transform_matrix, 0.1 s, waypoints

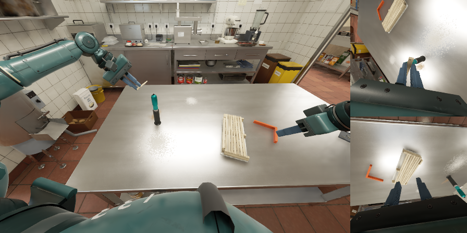R 454 -282 274, 38 26 -89, -52 86 3, 40. L 538 307 326, 33 -50 -80, -47 65 -60, 10. Base. Head 14 42. Camera 110 20 575, 72 18 -67, 24 -97 0
right matrix: -0.766 -0.515 0.385 0.454 -0.447 0.857 0.257 -0.282 -0.462 0.025 -0.887 0.274; gripper: 0.040
left matrix: -0.818 -0.468 0.333 0.538 -0.574 0.650 -0.497 0.307 0.016 -0.598 -0.801 0.326; gripper: 0.010
base: 0.000 0.000 0.000
head: 0.247 0.733

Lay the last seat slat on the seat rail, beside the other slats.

right matrix: -0.464 -0.812 0.355 0.490 -0.593 0.582 0.556 -0.221 -0.658 0.047 -0.751 0.244
left matrix: -0.765 -0.582 0.275 0.517 -0.582 0.444 -0.681 0.230 0.274 -0.682 -0.678 0.356; gripper: 0.000
base: 0.000 0.001 0.000
head: 0.244 0.733
